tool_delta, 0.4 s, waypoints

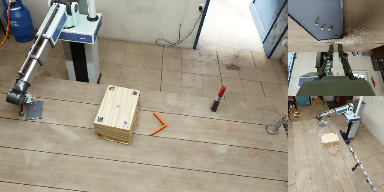R -642 1286 1036, -3 78 62, -100 -1 -5, 12. Base. Camera 1339, 6 75 65, 100 -8 0

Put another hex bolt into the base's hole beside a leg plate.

R519500524500499497499
